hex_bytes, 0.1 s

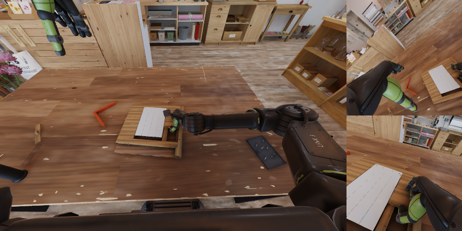R -10 503 364, -43 90 5, 9 -2 100, 28, tips 17 18 107, 16 78 108, 6 45 63, -10 42 56, -21 41 51. L -232 96 312, 0 100 0, 3 0 -100, 96, tips 15 12 123, 21 -106 124, 4 -106 125, -13 -107 122, -28 -104 102. Base. Head -2 50. Camera 532, 0 77 64, 100 0 0

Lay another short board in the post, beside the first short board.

800800800800800800BBE8007DA8067FA826807800800800800800800800800800800800800800800800000800800800800800800800800800800800800800800800800800800800800
